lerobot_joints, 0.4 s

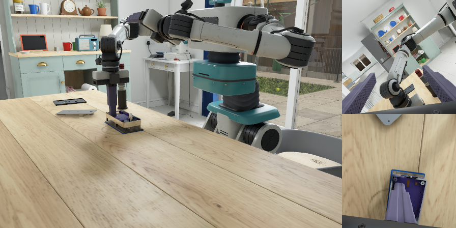R joints 93 11 -104 72 -83 78 -36, 523 -39 800, 0 0 -100, -99 -10 0, 0. L joints 68 65 -60 106 -15 53 -106, 432 90 1120, -1 -100 0, -86 1 -50, 106. Torso joints 286. Base. Camera 849 1120 1112, -43 -86 -26, -90 45 0
{"right_j1.pos": 92.7, "right_j2.pos": 11.1, "right_j3.pos": -104.4, "right_j4.pos": 72.1, "right_j5.pos": -83.4, "right_j6.pos": 77.7, "right_j7.pos": -35.7, "right_grip.pos": 0, "left_j1.pos": 67.7, "left_j2.pos": 64.9, "left_j3.pos": -60.4, "left_j4.pos": 106.3, "left_j5.pos": -15.4, "left_j6.pos": 53.1, "left_j7.pos": -106.1, "left_grip.pos": 83, "t1.pos": 286.1, "forward.pos": 0.0, "left.pos": 0.0, "turn_left.pos": 0.0}

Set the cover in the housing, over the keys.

{"right_j1.pos": 96.8, "right_j2.pos": 15.0, "right_j3.pos": -101.2, "right_j4.pos": 71.7, "right_j5.pos": -80.5, "right_j6.pos": 83.0, "right_j7.pos": -49.2, "right_grip.pos": 28, "left_j1.pos": 67.7, "left_j2.pos": 64.9, "left_j3.pos": -60.5, "left_j4.pos": 106.3, "left_j5.pos": -15.4, "left_j6.pos": 53.0, "left_j7.pos": -106.0, "left_grip.pos": 83, "t1.pos": 286.1, "forward.pos": 0.0, "left.pos": 0.0, "turn_left.pos": 0.0}
